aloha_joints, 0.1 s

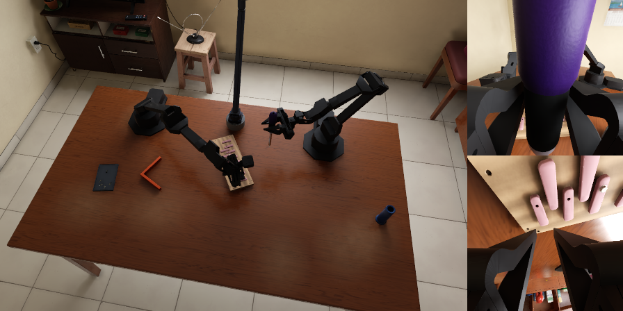R joints 55 57 35 29 75 -57, 346 99 54, -26 46 -85, -94 -32 11, 20. L joints 63 -37 155 -6 -28 5, 202 167 260, 41 -91 -1, -91 -41 0, 29. Camera 1114 200 1395, -54 -10 -83, -18 98 -1
[1.103, -0.648, 2.708, -0.104, -0.483, 0.090, 0.45, 0.953, 0.999, 0.615, 0.513, 1.310, -1.000, 0.31]

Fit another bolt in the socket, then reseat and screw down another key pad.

[1.088, -0.545, 2.633, -0.076, -0.513, 0.065, 0.29, 0.940, 0.989, 0.622, 0.523, 1.310, -0.766, 0.25]
